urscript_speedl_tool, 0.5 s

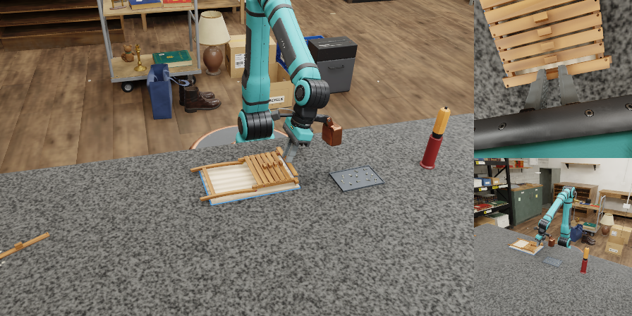R 165 794 1109, -26 96 -7, -28 0 96, 17. Base. Camera 855, 0 58 81, 100 0 0

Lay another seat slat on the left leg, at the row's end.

speedl(in_tool([-0.002, 0.001, 0.006, 0.00, 0.00, 0.00]), a=5)
rq_move(255)
set_base([0.000, 0.000, 0.000])
